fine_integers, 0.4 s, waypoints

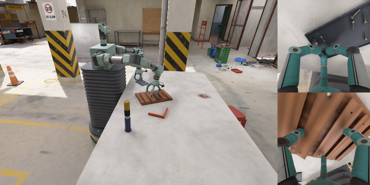R 537 -181 37, -20 -10 -98, -88 -43 22, 110, tips 0 -63 147, 54 31 147, -54 31 147. L 357 163 17, 0 0 -100, 72 -69 0, 12, tips 0 14 133, 12 -7 133, -12 -7 133. Base. Camera 585 -1430 702, -13 88 -47, 99 14 0
53735,-18068,3736,24986,-15609,-1683,10954,0,-6270,14667,5437,3141,14709,-5444,3136,14684,35689,16259,1702,28869,12382,-22,1214,0,1400,13283,1208,-743,13283,-1229,-675,13265,0,0,0

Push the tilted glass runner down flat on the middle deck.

53847,-18340,3603,24959,-15587,-1710,11125,0,-6463,14667,5471,3153,14705,-5480,3146,14681,35699,16274,1690,28869,12379,-26,1212,0,1418,13297,1244,-759,13211,-1224,-665,13271,4,-10,0
